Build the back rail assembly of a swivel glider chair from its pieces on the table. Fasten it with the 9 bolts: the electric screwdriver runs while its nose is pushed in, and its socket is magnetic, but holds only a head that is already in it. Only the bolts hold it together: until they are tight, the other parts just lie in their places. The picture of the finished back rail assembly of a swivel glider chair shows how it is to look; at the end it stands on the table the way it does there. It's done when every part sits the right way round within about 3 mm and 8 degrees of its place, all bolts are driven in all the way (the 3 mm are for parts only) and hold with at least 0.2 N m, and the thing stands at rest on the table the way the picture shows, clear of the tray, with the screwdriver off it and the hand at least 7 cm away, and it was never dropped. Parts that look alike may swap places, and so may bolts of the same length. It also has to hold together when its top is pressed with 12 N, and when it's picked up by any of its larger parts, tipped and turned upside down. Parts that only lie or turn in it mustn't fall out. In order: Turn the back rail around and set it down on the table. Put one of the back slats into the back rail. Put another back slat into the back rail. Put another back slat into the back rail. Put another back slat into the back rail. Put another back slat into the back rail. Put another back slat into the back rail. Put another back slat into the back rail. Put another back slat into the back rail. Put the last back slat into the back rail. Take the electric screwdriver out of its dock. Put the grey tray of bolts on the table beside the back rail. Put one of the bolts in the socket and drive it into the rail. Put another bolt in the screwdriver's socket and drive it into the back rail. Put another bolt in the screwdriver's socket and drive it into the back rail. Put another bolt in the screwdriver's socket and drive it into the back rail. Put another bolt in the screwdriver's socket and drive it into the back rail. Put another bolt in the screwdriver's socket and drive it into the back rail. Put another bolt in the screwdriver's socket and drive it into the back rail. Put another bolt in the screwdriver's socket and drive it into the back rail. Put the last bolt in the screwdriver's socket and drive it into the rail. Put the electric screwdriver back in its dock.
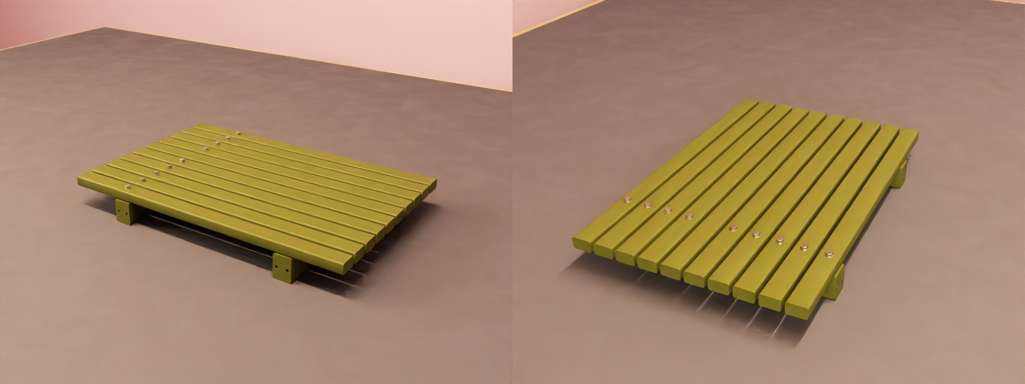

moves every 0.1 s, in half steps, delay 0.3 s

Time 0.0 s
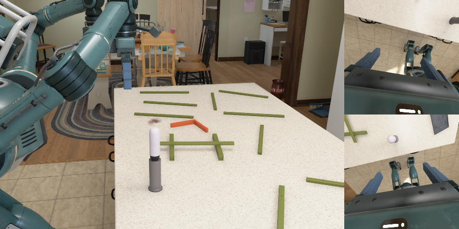C520 R473564488500600500516500401110e453543425 L435565577500600500516500401110e367535599

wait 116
R500496500 L500496500
R500484500e500484500 L500484500e500484500
R500466500e501466498 L500466500e500466500
R500456500e501454498 L500456500e499454502
R500454500e501452498 L500456500e499452502
R500462500e502460499 L500462500e499458502
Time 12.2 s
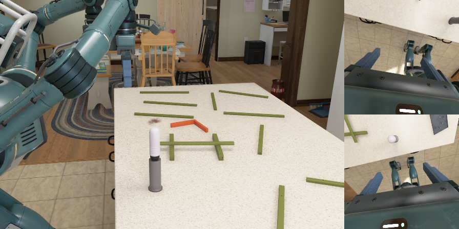C520 R473561488500600500516500401110e453542425 L435563577500600500516500401110e367533599

R500476500 L500474500
hold
hold
L500500500
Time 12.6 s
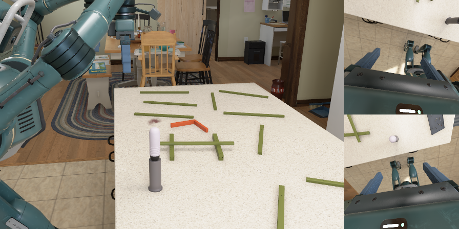C520 R473552488500600500516500401110e453532425 L435553577500600500516500401110e367524599

hold
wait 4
L502500501501500498500
L505500503499502496500
L509500506500504492500e491500504
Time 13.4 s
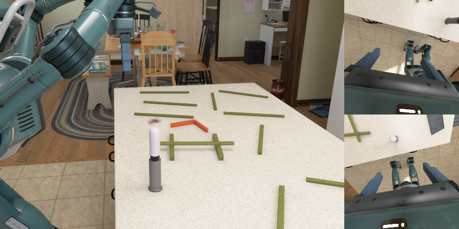C520 R473552488500600500516500401110e453531425 L435553577500600500516500401110e367523599

L514498510502506486500
L517498513500506484500e484504504
L520496518501508480500
L524494521504510476500e478508505
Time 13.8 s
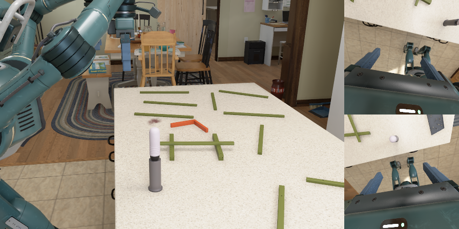C520 R473552488500600500516500401110e453531425 L436553578505600500514500401110e366523599

L529492522505512472500e474508504
L531488525506514469500e473514507
L534484530509516465500e471518509
L535480532512518462500e471520509
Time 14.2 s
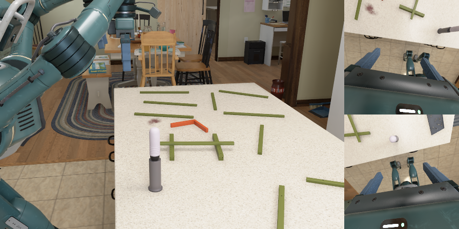C520 R473552488500600500516500401110e453531425 L441552582521598501507500400110e362525601

L537472532515520458500e470524511
L538466535519522458500e470526511
L538460535524524455500e470528511
L534454534527524451500e470532513
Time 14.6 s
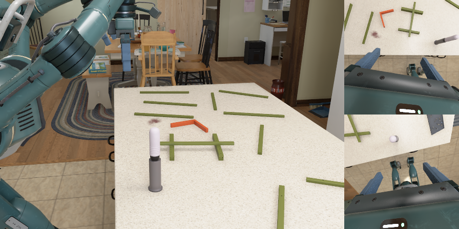C520 R473552488500600500516500401110e453531425 L449548589547588504495507400110e356528602

L531446533532524450500e470536513
L528438528538524450500e474538514
L524430521543524447500e477540515
L517424515548524444500e477544515
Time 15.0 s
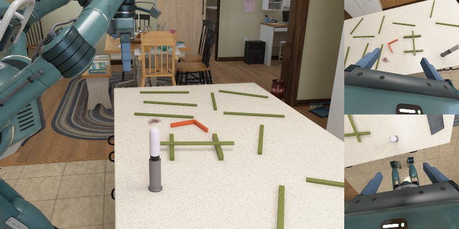C520 R473552488500600500516500401110e453531425 L457538596576564507483531406110e349535605

L509422506550522445500e481546516
L507428498546522444500e491548518
L509440490539522446500e501550521
L510450484531522446500e513550522
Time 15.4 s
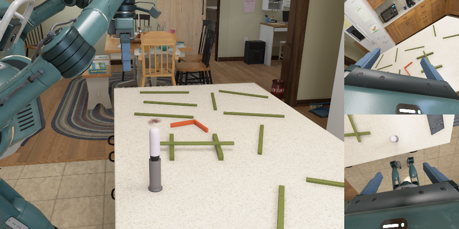C520 R473552488500600500516500401110e453531425 L461523601596526507487567427110e344544608

L508456477526520447500e521550522
L502456469525520443500e525548523
L492458461524520440500
R500500500 L481460454525518438500
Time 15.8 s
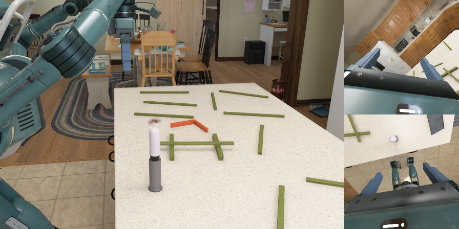C520 R473552488500600500516500401110e453531425 L463510598598485492509586449110e344555613

L471464447525514436500e541546517
L460464442533508430500
L449468441546496427500
L450480439554486429500
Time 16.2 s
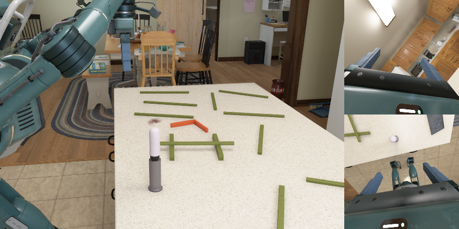C520 R473552488500600500516500401110e454531425 L460501589580446472543583463110e350564617

L453496434555482434500e541520509
L457512429556484436500e538514506
L458528423557486434500e540510504
Re500500500 L463542420557488434500e543508503
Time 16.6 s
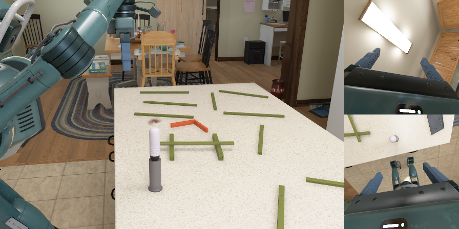C520 R473552488500600500516500401110e453531425 L450495575547426451582557493110e361572620

L468558417558490437500
L467572406568492429500e549502501
L480582418563496434500
L489592433559500441500e540494496
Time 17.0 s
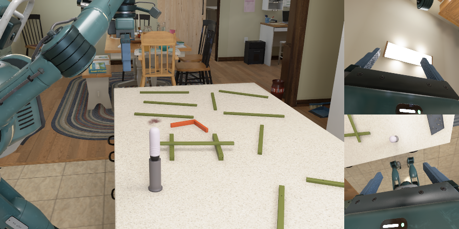C520 R473552488500600500516500401110e454530424 L442502559520436426598512517110e368575621

Re497504503 L494602443560502444500
L500606452560504445500e536488495
Re497508505 L509606465561506448500
L512602478560508452500e531474494
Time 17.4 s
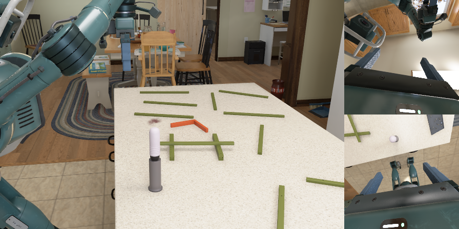C520 R473552488500600500516500401110e454530424 L437521542498474403589455511110e379575621

Re497506505 L523604492559508458500
L526598503559510458500e527472493
Re495506505 L531592514557510463500
L531578525557512465500e523472490
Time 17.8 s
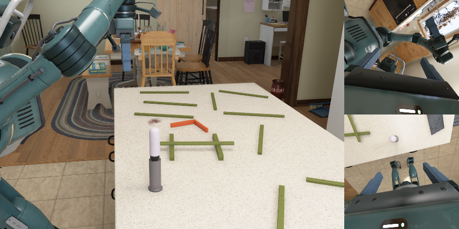C520 R473551488500600500516500401110e454530424 L440544535492521403564427479110e388573620

L533572531556510469500
L535558540555510473500
L534552544552510476500e521476491
L533542546549508480500
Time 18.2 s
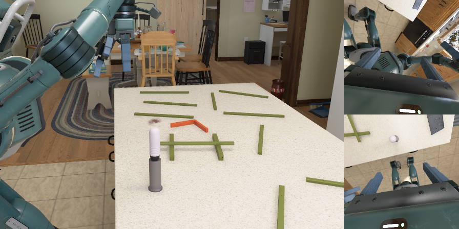C520 R473552488500600500516500401110e453531425 L447564539496563422540429441110e394569618

L531532547546506483500
L529524547543506485500e515480490
L527514546541506486500
L524508543536504489500
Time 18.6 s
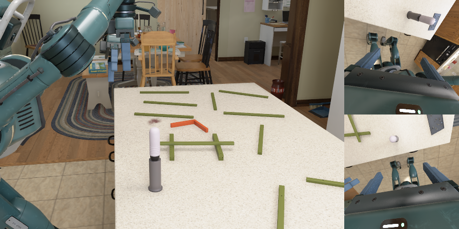C520 R473552488500600500516500401110e453530425 L454575549504587451524452416110e399564616

L520504541534502490500
L517500536529502493500
L515498531524502494500e504482493
L512496526522500495500
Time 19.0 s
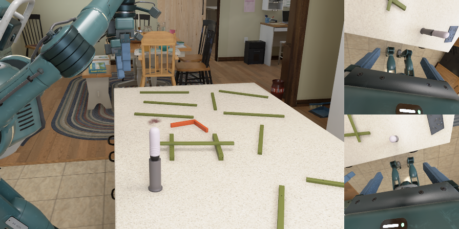C520 R473552488500600500516500401110e453531425 L460577559512597479518477404110e402560614

L509496521518500496500
L508496517513500497500
L505496514509500496500
L502498507505500497500
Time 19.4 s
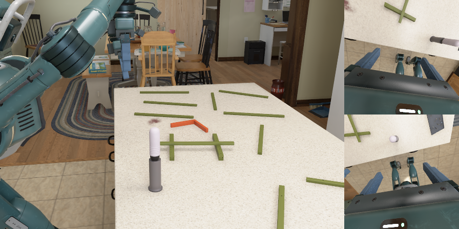C520 R473552488500600500516500401110e453531425 L463577565516599497516494401110e403557612

hold
hold
hold
hold
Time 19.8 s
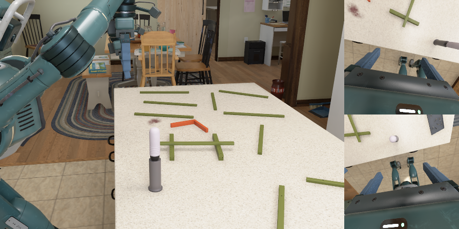C520 R473552488500600500516500401110e453531425 L464576568517598503516500401110e404556612

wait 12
R501502498500500500460 L500502500502500501460
R503508490501500498460e496496484 L500516500502500501460e493498502
R506516479501500498460e490492468 L500534500500500500460e486500507
R509530459501500496460e485492446 L498556499499500502460
R513546443502500494460e480496428 L498570499499500502460
R517554434502500494460e479506422 L501562498500500500460
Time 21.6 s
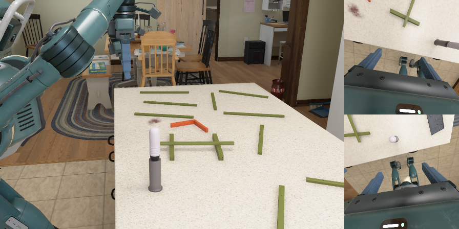C520 R473553488500600500516500401101e453531423 L464578568517598503516500401097e404556612

R516558430502500494463 L501544498500500500466
R517560428500500494500 L501522498
R517562426500500494500
R515560427502500494500e482538427
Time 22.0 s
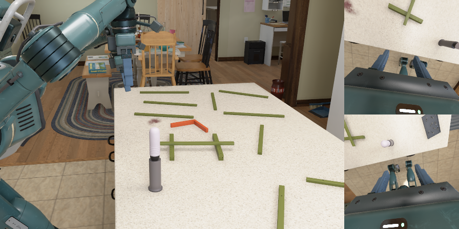C520 R476562476504600501516500401065e449530409 L463591568517599503516500401061e401560614

R513558427502500492500
R513556427500500492500
R514554429500500494500
R514552431502500494500
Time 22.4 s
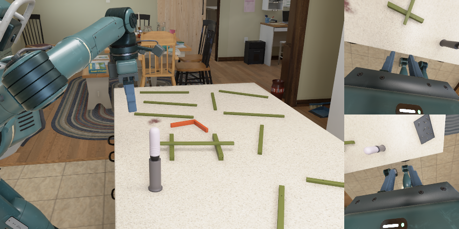C520 R480576460509600502516500401037e447539392 L463594567516599503516500401036e401561614

R511548437502500494500
R508538453
R506524470499500498500e482512481
R504510486
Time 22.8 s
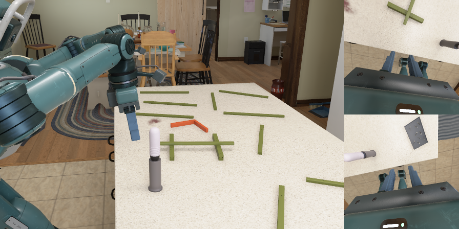C520 R483588444515599503517500401037e441549378 L463594567516599503516500401036e401561614

R502502494
hold
hold
hold
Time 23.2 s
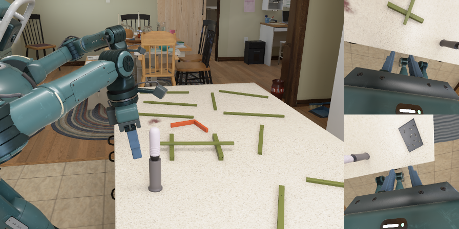C520 R484594437517598503517500401037e436553372 L463594567516599503516500401036e401561614

hold
B500501498
B499503489
B498506476
B497510461
B497514449
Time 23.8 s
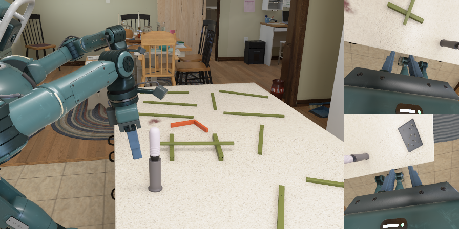C520 R484594436517599503516500401037e436553372 L464594567516599503516500401036e401561614

R499500502 B496516440
B495518433
B495519429
B496520428
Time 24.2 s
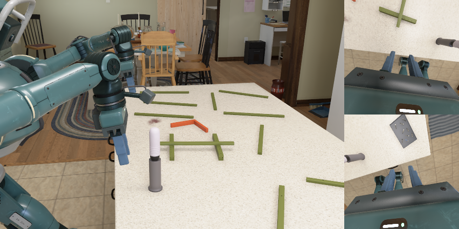C520 R477594428517599501505500400037e422553370 L470594560517599501505500400036e413561614

B496519432
B496517438
B496514446
B497511456
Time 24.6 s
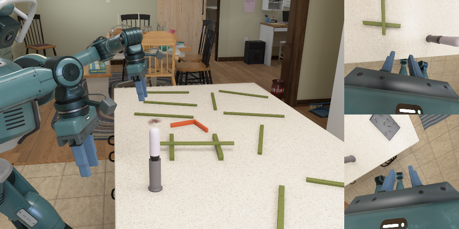C520 R459594414517598497484500401037e393553369 L481594545516599498483500401036e437561609

B498508468
B499504482
hold
hold
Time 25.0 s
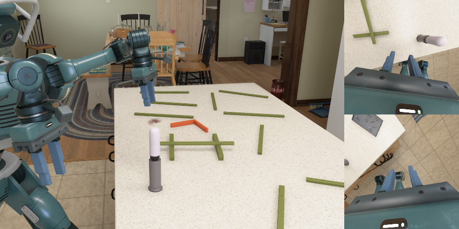C520 R443594407516598494467500405037e370553373 L487594531516599495467500406036e455561602

hold
hold
hold
hold
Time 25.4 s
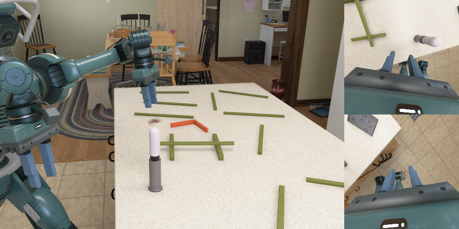C520 R440594405516599494464500407037e366553374 L488594529516599494464500407036e458561601

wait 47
L501502502500494500500
L507506506498486501500
L513510512495472503500
L520516520495454505500
L522522525492442506500
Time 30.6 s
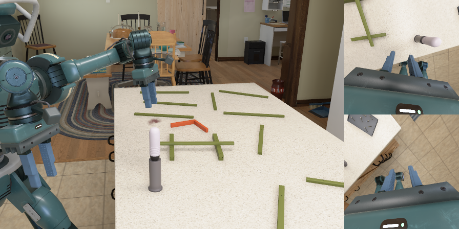C520 R440594405516599494464500407037e366553374 L488594529516599495466500406036e458561601

L526524527492436506500
L527524532492434506500
L527524530492436506500
L527524530493434504500
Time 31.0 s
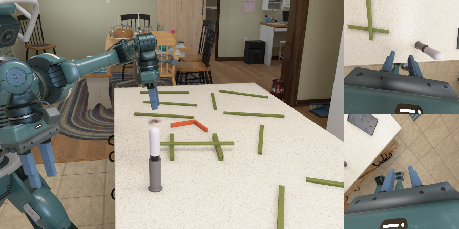C520 R440594405516599494464500407037e366553374 L492597533514599495497495400036e457563603

L527522530495434505500e491502510
L527522530495434505500
L528522528495434505500
L526524527495434505500
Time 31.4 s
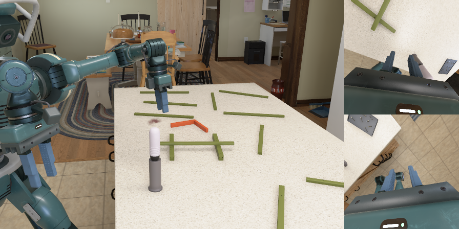C520 R440594405516599494464500407037e366553374 L498603540512599496547491412036e455566605

L526526527495434505500
L525526529495432505500
L525524529495434505500
L525524529497434505500
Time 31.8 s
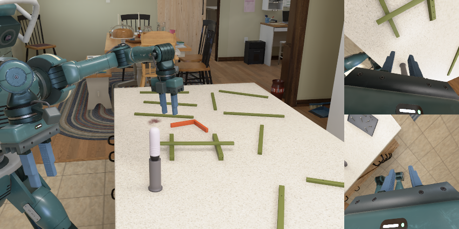C520 R440594405516599494464500407037e366554374 L504608546510600497584490446036e454567606

L527524530497434503500e499500502
L526524527497434503500
L526524527497432503500
L528524528497434503500
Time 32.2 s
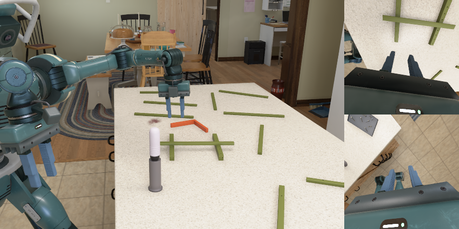C520 R440594405516599494464500407037e366554374 L510614553507600498600493496036e454569607

L528524528497434503500
L526524527499434504500
L526524527499434504500
L526522527499434502500
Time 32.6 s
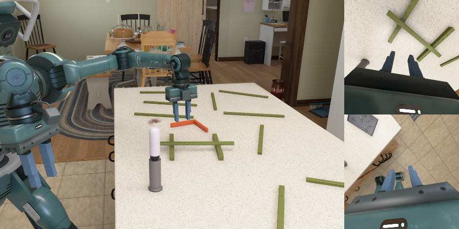C520 R440594405516599494464500407037e366553374 L516619559505600498589497546036e454570607

L527522530499434502500
L525522529501436502500
L525526529501436502500e510500486
L523530523499446502500
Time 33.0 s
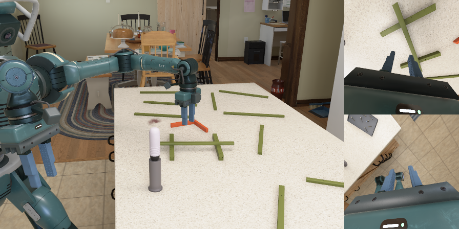C520 R440594405516599494464500407037e366553374 L521624565502600499555500584036e456572605

L518532517499458502500
L508534508500474500500
L501530504500490500500
L499518502500498500500
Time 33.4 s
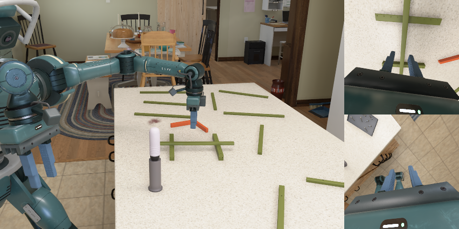C520 R440594405516599494464500407037e366554374 L527630571500600500511500599036e458573602

hold
L500502500
hold
hold
